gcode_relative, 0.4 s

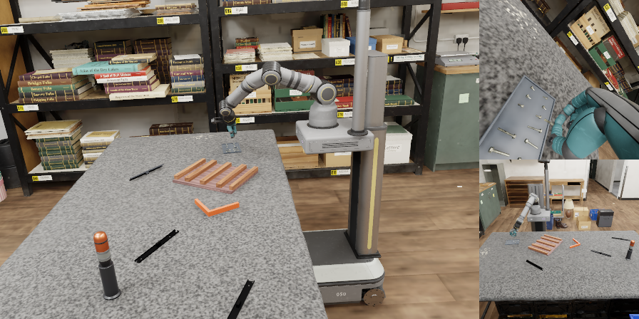R 493 -205 66, -10 6 -99, -22 -98 -4, 0, tips 15 34 90, 16 45 91, 5 36 58. Base. Camera 472 1861 743, 0 -93 -36, -100 2 -6

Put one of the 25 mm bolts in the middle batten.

G91 G1 X-42.7 Y6.9 Z0.7 A2.3 B15.9 C5.3 S0.0
